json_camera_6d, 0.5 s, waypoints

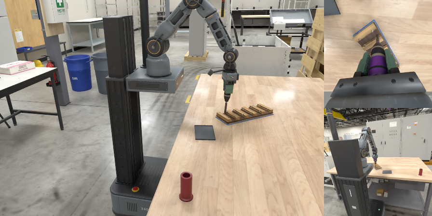R 360 -99 1404, 2 91 40, -3 -40 92, 36. Base. Camera 616, -3 -92 -38
{"arm": {"position": [0.360, -0.099, 1.404], "rotation": [-0.999, 0.030, -0.016, -0.027, -0.403, 0.915], "gripper": 0.036}, "base": [0.000, 0.000, 0.000]}

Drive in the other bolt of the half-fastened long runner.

{"arm": {"position": [0.361, -0.095, 1.403], "rotation": [-0.999, 0.038, -0.014, -0.027, -0.383, 0.923], "gripper": 0.026}, "base": [0.000, 0.000, 0.001]}
